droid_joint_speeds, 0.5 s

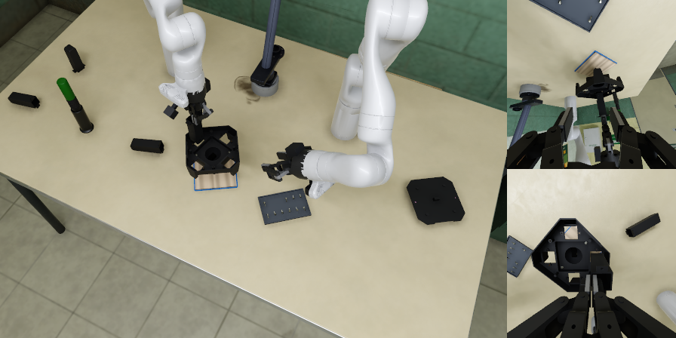R joints 17 25 -35 94 15 66 110, 384 -45 995, 0 -1 -100, -24 -97 1, 1. L joints -13 30 4 105 -44 81 -28, 421 220 991, -17 -74 -65, 94 -33 13, 54. Camera 1017 433 1987, -47 -22 -85, -43 90 1

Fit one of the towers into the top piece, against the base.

[0.00, 0.02, 0.01, 0.03, 0.01, -0.05, -0.01, 1.00, 0.00, 0.00, 0.00, 0.00, 0.00, 0.00, 0.00, 0.36]
